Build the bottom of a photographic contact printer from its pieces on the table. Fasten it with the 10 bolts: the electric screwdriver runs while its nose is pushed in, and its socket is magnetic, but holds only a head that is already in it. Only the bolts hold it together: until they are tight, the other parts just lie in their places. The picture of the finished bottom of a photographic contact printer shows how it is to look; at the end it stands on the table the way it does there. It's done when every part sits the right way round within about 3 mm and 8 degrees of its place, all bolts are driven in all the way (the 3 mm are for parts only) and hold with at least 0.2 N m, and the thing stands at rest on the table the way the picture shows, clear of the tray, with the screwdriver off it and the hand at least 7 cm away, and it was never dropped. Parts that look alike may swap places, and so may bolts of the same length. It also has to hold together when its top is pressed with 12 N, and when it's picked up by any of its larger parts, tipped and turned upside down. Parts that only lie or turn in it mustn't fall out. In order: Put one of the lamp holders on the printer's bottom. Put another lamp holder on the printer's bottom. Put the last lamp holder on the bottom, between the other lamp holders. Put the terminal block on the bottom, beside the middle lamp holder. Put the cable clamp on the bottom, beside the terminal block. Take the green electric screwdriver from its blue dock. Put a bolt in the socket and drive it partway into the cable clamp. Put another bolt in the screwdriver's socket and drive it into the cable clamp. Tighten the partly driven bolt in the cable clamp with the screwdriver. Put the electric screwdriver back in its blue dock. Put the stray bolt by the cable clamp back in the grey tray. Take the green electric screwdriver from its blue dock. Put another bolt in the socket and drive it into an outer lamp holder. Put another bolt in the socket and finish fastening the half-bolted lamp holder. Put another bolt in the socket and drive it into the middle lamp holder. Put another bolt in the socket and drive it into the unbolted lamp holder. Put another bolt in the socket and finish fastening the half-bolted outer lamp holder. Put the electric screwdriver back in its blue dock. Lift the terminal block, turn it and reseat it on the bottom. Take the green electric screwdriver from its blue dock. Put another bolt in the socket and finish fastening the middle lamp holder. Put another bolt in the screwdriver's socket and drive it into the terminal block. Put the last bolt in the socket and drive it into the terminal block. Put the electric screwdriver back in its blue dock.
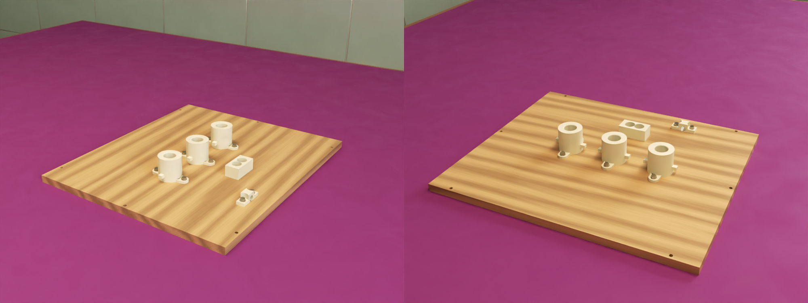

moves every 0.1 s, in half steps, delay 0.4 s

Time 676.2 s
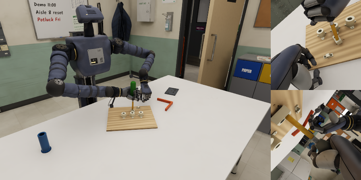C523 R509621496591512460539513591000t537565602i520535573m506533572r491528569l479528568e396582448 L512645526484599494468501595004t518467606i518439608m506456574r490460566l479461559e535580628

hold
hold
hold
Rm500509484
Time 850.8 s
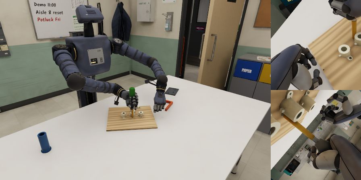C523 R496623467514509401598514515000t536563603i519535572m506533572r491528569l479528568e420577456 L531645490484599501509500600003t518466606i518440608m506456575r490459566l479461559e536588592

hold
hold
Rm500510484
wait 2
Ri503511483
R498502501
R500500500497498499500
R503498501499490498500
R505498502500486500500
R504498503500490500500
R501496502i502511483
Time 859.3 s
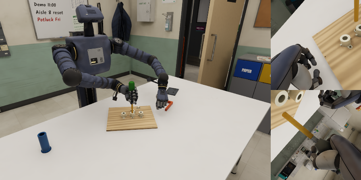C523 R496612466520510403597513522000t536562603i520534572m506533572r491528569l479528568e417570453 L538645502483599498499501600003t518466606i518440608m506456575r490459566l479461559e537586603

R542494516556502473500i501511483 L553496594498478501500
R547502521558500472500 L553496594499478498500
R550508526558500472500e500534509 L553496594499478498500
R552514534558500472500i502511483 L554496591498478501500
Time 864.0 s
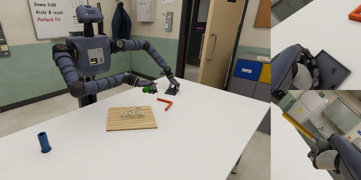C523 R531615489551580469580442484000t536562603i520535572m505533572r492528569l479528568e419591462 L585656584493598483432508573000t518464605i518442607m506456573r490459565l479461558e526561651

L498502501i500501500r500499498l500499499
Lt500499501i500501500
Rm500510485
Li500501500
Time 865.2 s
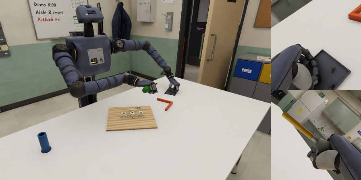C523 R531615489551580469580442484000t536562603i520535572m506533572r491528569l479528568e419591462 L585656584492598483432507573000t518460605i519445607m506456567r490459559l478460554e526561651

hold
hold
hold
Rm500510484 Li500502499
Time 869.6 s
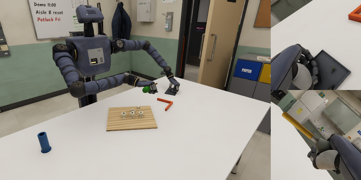C523 R531615489551580469580442484000t536562603i519535572m505533572r492528569l479528568e419591462 L585655584492598483432507573000t518460605i519446607m506456567r490459559l478460554e526561651

L497478495500556500500
Rm500510484 L499496494500560500500e521540467
L497516495500560500500
L499526494500554500500
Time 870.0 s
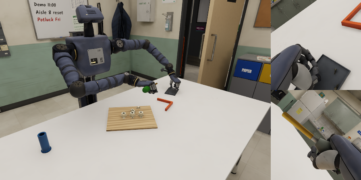C523 R531614489551580469580442484000t536562603i519535572m505533572r492528569l479528568e419591462 L584648584489598485446507584000t518459605i519446607m506456567r490459559l478460554e526559652

Rr498514482 L496536500501542502500
Ri503511483 L497534499501532502500
L498528501500518500500
L499520498500508500500
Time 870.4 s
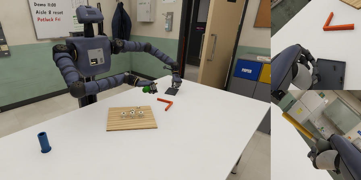C523 R531615489551580469580442484000t536562603i519535572m505533572r492528569l479528568e419592462 L584646583485598491486507599000t518459606i519446607m506456567r490459559l478460554e530566645

Ri502511483 L498514501
hold
L500502500
Li500501500
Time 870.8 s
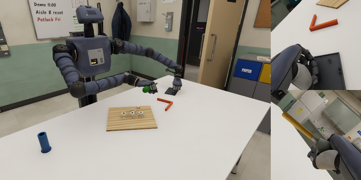C523 R531614489551580469580442484000t536562603i520535572m505533572r491528569l479528568e419591462 L584653583482598495510507599000t518459606i519446607m506456567r490459559l478460554e533575636

Lt500499500
Lt500501500i500499500
Lt500503500i500498500
Lt500504500i500496500
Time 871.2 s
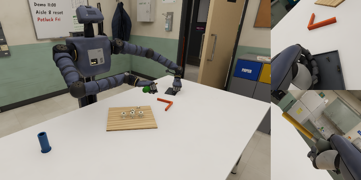C523 R531614489551580469580442484000t536562603i520535572m505533572r491528569l479528568e419591462 L584655583482598495511507599000t518459606i519446607m506456567r490459559l478460554e533577635

Lt500505500i499495500m500500502r500500502l500500502
Rl498513478 L498500501m500500505r500502503l500501504
Lt500503501m500500505r500502504
Lm500501504r500501503l501501503
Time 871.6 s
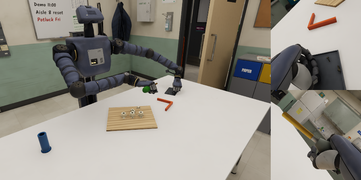C523 R531614489551580469580442484000t536562603i520535572m505533572r491528569l479528568e419592462 L584655583482598495511507599000t518460606i519445608m506456567r490459559l478460554e533577635

Lm500500502r500500502
Rl499513478 Lm500500502r500500502
Ll500500501
Lr500499501
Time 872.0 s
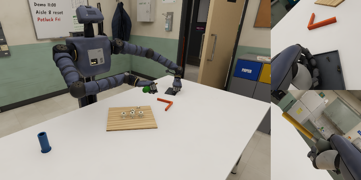C523 R531614489551580469580442484000t536562603i520535572m505533572r491528569l479528568e419592462 L584655583482598495511507599002t518465606i518440608m506456571r490460563l478460557e533577635

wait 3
Ri501511483
hold
hold
Ri502511483 L500496500
L500492500
L504482500500498500500
L513470500500490500500
L527458500499480498500
L539446498499468498500
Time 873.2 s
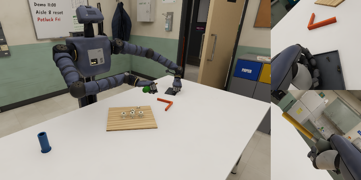C523 R531614489551580469580442484000t536562603i519535572m505533572r491528569l479528568e419592462 L584655583482598495511507599003t518466607i518440608m506457574r490460566l479461560e533577635

L554440495500454500500
L563438496500444500500
L568438496500438500500
L563442496499436498500
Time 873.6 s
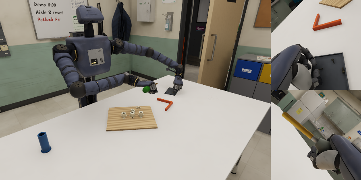C523 R531615489551580469580442484000t536562603i519535572m505533572r491528569l479528568e419592462 L587650582483598494504507600003t518466607i518440608m506457574r490460566l479461560e533574637

L555450498499436498500
L540462499500436500500
L527476500500438500500
L512488501499442498500
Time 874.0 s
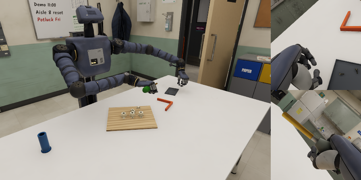C523 R531614489551580469580442484000t536562603i519535572m505533572r491528569l479528568e419592462 L600637581486598488466506594003t518466607i518440608m506457574r490460566l479461560e532568640

L501494502499446498500
L494498501498448501500
L494498501498450501500
L496500502500448500500
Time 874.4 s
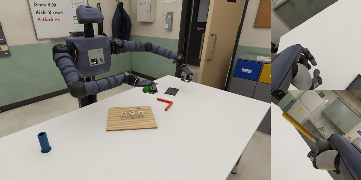C523 R531614489551580469580442484000t536562603i519535572m505533572r491528569l479528568e419592462 L610629581493598484427506569003t518466607i518440608m506457574r490459566l479461560e530563645

L495500503500442500500
L489504501500438500500
L479510504500436500500e508502489
L465516507500436500500
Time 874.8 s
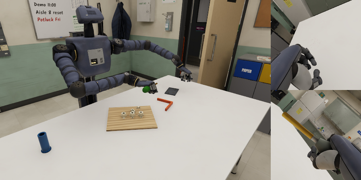C523 R531614489551580469580442484000t536562603i519535572m505533572r491528569l479528568e419592462 L609628581500598482407507537003t518466607i518440608m506457574r490459566l479461560e528559649

L447526507500434500500
L432540508500434500500
L424544510500434500500
L421542512501438502500
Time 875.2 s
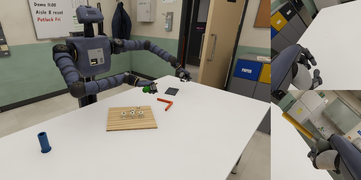C523 R531614489551580469580442484000t536562603i519535572m505533572r491528569l479528568e419591462 L607630582507598483400506494003t518466607i518440608m506457574r490459566l479461560e529560648

L427538511501444502500
Ri503511483 L439532509501454502500
L456522507502466504500
L473514505502478504500
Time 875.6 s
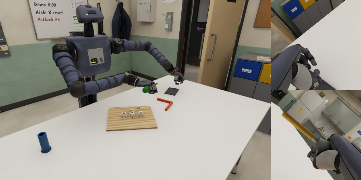C523 R531615489551580469580442484000t536562603i519535572m505533572r491528569l479528568e419591462 L595636584515598488415507448003t518466607i518440608m506457574r490459566l479461560e530563644

L488508502
hold
Ri502511483 L498500501
hold
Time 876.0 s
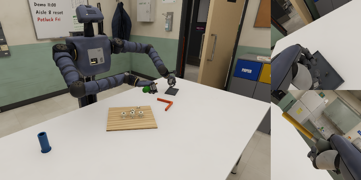C523 R531614489551580469580442484000t536562603i520535572m505533572r491528569l479528568e419591462 L582642586518598494437507423003t518466607i518440608m506457574r490459566l479461560e532568640

hold
hold
hold
Rr499514481
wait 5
L503508496
L507520492
Ri501511483r498514482 L510536488500502500500
L513548486
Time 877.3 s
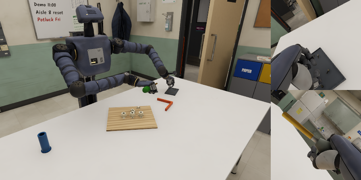C523 R531614489551580469580442484000t536562603i520535572m506533572r492528569l479528568e419591462 L581644586518598495440507421003t518466607i518440608m506457574r490459566l479461560e532569639

L510546488500502500500
L503534494
L502520499
L500510500
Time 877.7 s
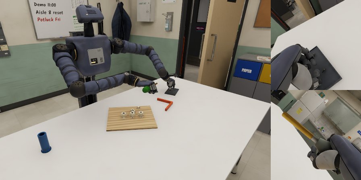C523 R531614489551580469580442484000t536562603i519535572m505533572r491528569l479528568e419591462 L583649584517598495439507421003t518466607i518440608m506457574r490459566l479461560e533572637

Ri502511482
hold
Lt499499501i500502500
Lt500499500i500502499
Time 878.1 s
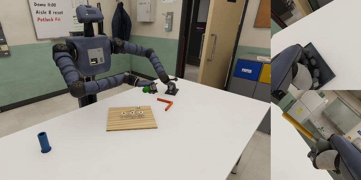C523 R531614489551580469580442484000t536562603i519535572m505533572r491528569l479528568e419591462 L584656583517598495439507421002t518466606i518440608m506457574r490459566l479461560e534576633

L499504503t500498500i500503499m500500497r500500497l500500498
Le504494498
Lt500499500i500502499m500500497r500500497l501500497
Ri502511483 Lt500499500m500500497r500500497
Li500501500m500500497l500500498
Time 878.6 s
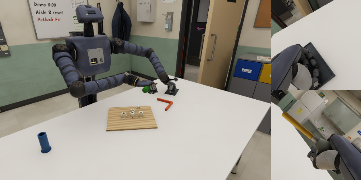C523 R531614489551580469580442484000t536562603i519534572m505533572r491528569l479528568e419591462 L584656583517598495439507421001t518465606i518441608m506457574r490459566l479461560e534576633

Lr500499498l500499498
Li500501500m500499498
Lt500499501r500499499l500499499
Li500501500
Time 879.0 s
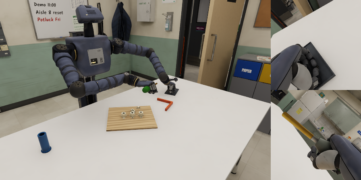C523 R531614489551580469580442484000t536562603i519534572m505533572r491528569l479528568e419591462 L584656583517598495439507421000t518463605i519443606m506457570r490460562l479461556e534576633

Ll500500499
Li500501500
Li500501500
Lt500499501
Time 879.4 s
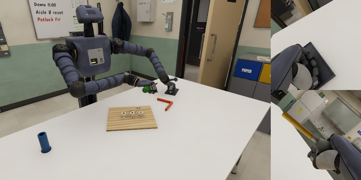C523 R531614489551580469580442484000t536562603i519535572m505533572r491528569l479528568e419591462 L584656583517598495439507421000t518462604i519444607m506456567r490459560l479460555e534576633

Li500501500
hold
Li500501500
hold
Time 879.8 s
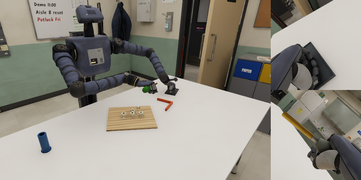C523 R531614489551580469580442484000t536562603i519535572m505533572r491528569l479528568e419591462 L584656583517598495439507421000t518461605i519445607m506456567r490458560l479460554e534576633

Lt499499500i500502499
hold
hold
Ri503511483 Lt500499500
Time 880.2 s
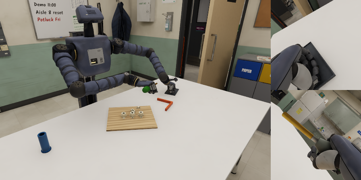C523 R531614489551580469580442484000t536562603i519535572m505533572r491528569l479528568e419591462 L584656583517598495439507421000t518460605i519446607m506456567r490458560l479460554e534576633

hold
Li500501500
Ri502511483
L500498500
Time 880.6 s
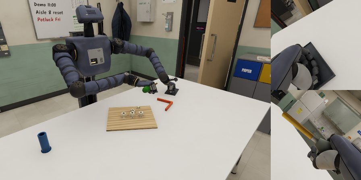C523 R531614489551580469580442484000t536562603i520535572m505533572r491528569l479528568e419591462 L584656583517598495439507421000t518460605i519446607m506456567r490458560l479460554e534576633

L500494500i500502499
L497486499500502500500
L494478497497506499500
L486470487494516501500
L478466475490526503500
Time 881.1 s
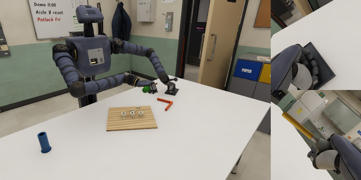C523 R531614489551580469580442484000t536562603i520534572m505533572r491528569l479528568e419591462 L584656583517598495439507421000t518460605i519446607m506456567r490458560l479460554e534576633

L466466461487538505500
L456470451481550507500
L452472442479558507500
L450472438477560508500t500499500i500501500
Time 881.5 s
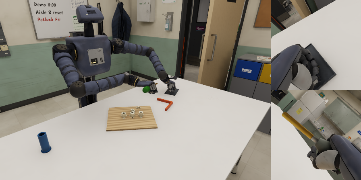C523 R531614489551580469580442484000t536562603i520534572m505533572r491528569l479528568e419591462 L582652581517598492434505425000t518460605i519446607m506456566r490458560l479460554e534573636

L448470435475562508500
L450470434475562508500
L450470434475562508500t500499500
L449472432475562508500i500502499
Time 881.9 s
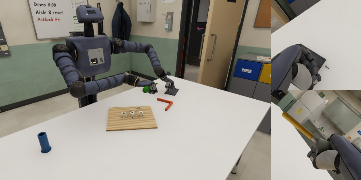C523 R531614489551580469580442484000t536562603i520534572m505533572r491528569l479528568e419591462 L574645571507597476413494451000t518459605i519447607m506456566r490458560l479460554e531567643

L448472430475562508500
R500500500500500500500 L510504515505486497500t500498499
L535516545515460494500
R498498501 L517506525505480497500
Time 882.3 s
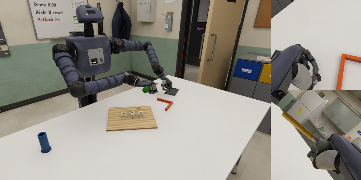C523 R531614489551580469580442484000t536562603i520534572m505533572r491528569l479528568e419591462 L562639556486591461401484496000t518459605i519447607m506456566r490458560l479460554e529562648

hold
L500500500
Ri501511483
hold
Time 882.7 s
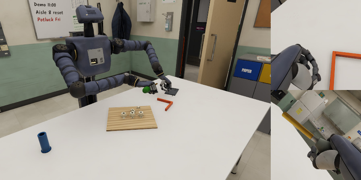C523 R531615489552580469580442484000t536562603i520534572m505533572r491528569l479528568e419592462 L560638554484590460401483503000t518459605i519447607m506456566r490458560l479460554e528561648

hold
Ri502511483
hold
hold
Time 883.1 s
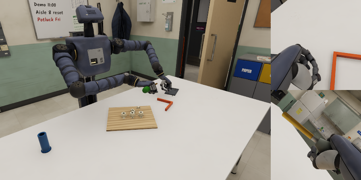C523 R531615489552580469580442484000t536562603i519535572m505533572r491528569l479528568e419592462 L561638554483590460401483502000t518459605i519447607m506456566r490458560l479460554e528561648

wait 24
Ri503511483
hold
hold
Ri502511483
hold
hold
hold
hold
hold
hold
hold
hold
hold
hold
hold
hold
hold
hold
hold
hold
hold
hold
hold
hold
hold
Ri501511484
hold
hold
R499496503 L502496504501504497500t501492496i501507496m500500501l500500501
R499496503499500503500 L508490507502512495500t502485491i503513491
Ri502511483 L521482514503526492500t502488492i503511493r500500501
R498496501 L532474522504538487500t501494496i501506497m500501503r500500502l500500502
L538474525505546484500t500505500i499495501m500500505r500499503l501501504
L540480529504552482500t500508501i499493501m500500505r500499503
R498498501 L541486531503552480500m500500505r500500502l500501503
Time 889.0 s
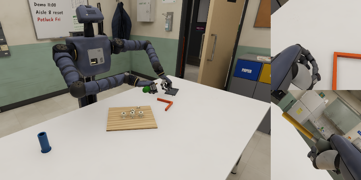C523 R531614489551580468580442485000t536562603i519535573m505533572r491528569l479528568e419591462 L562637555483591462401485508000t518458605i519448606m506456567r490458560l478460554e528561649

L540496529504548482500i500496501m500500502r500500502
L537506524505544484500i500498500m500500501r500501501l500500501
L534514523505544484500r500501501
L533522524504544482500
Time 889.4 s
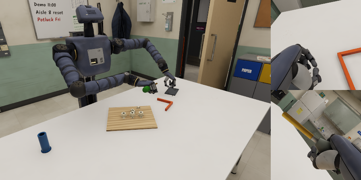C523 R531614489551580468580443485000t536562603i519535572m505533572r491528569l479528568e419591462 L570633561482594471409495541000t518463606i519443607m506456572r490458563l479461558e525556652

L530526523505542484500r500501501
L524522517504534487500
L516514510502524490500r500501501
L505506506502512495500
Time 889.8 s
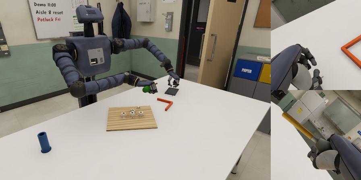C523 R531614489551580468580443485000t536562603i519535572m505533572r491528569l479528568e419591462 L578635567485597480427503569003t518466606i518440607m506457574r490459565l479461559e525556653

L499502503501504497500
Ri502511483
hold
Rr499514482 L500498500
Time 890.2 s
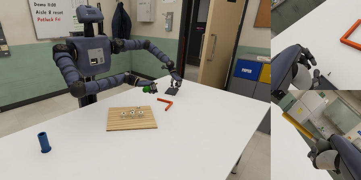C523 R531615489551580468580443485000t536562603i519535572m505533572r491528569l479528568e419591462 L583639570490598484444507583003t518466606i518440607m506457574r490460566l479461559e527559650

hold
hold
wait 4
L498502501
L496508500500490500500
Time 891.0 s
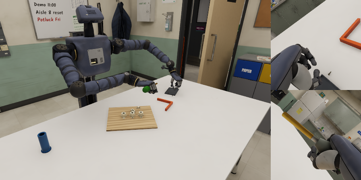C523 R531614489551580468580443485000t536562603i519535572m505533572r492528569l479528568e419591462 L583639570490598485445508583003t518466606i518440607m506457574r490460566l479461559e527559650

L495516498501480502500
L492522497500474500500
L492524497500472500500
L491524496500470500500
Rm499510484r498514482 L491526496500470500500
Ri503511483 L491528496500470500500
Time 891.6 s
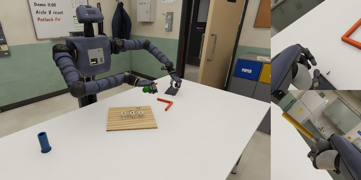C523 R531614489551580468580443485000t536562603i519535572m505533572r492528569l479528568e419591462 L583642570491598484437507578003t518466606i518440607m506457574r490460566l479461559e527559650

L491532496498468501500
L492534493498466501500
Ri502511483 L494532497500472500500
Rm500510484 L496530497499482498500
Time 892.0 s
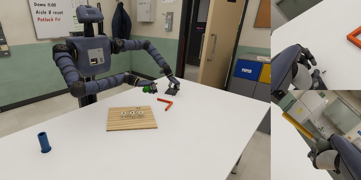C523 R531614489551580468580443485000t536562603i519535572m505533572r491528569l479528568e419591462 L581647569495598483422507562003t518466606i518440607m506457574r490460566l479461559e527560650

L498522501499490498500
L498512501
L498506501
Lt500499501i500502501
